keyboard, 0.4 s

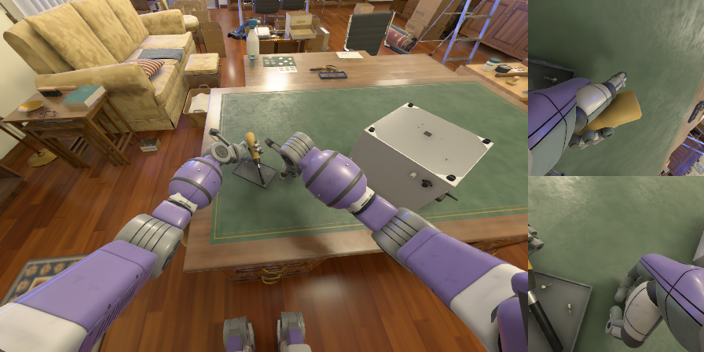R 77 531 380, -31 95 -10, 62 28 73, 1, tips 17 35 107, 18 59 108, 6 43 74, -10 41 66. L 2 471 515, 83 -13 54, 5 -95 -30, 0, tips 66 -96 79, 21 -33 82, 5 -28 66, -12 -31 62. Base. Head -5 54. Camera 544, 0 81 59, 100 0 0

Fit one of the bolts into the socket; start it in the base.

R> x1 L> s2
